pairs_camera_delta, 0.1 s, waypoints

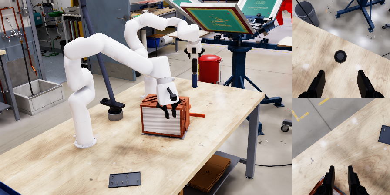R 119 77 1517, 19 98 7, -95 20 -24, 26. L 364 -313 2313, 15 60 79, 98 1 -19, 62. Camera 907, -7 -92 -39

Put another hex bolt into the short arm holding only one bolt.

R: position x=-33 y=+53 z=-44 rotation rx=-11.3 ry=+5.3 rz=-0.6 | L: position x=+0 y=+0 z=+0 rotation rx=-0.1 ry=-0.3 rz=+0.1
